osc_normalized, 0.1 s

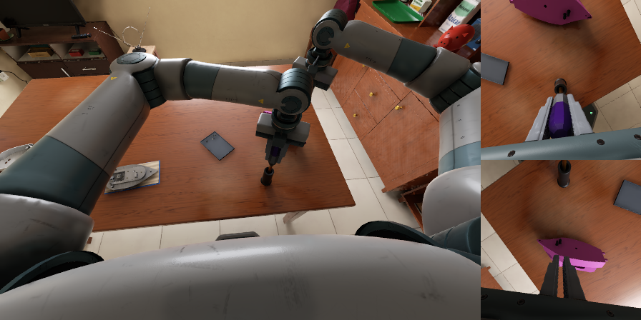R 607 -283 218, 0 0 -100, 65 76 0, 9. L 408 -147 198, 1 -1 -100, -40 -92 1, 29. Base. Camera 123 -9 690, 50 -5 -86, -9 -100 0

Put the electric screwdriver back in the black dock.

[0.000, 0.000, 0.000, 0.000, 0.000, 0.000, 0.85, 0.001, 0.002, -0.074, 0.000, 0.000, 0.000, 0.70, 0.000, 0.000, 0.000]
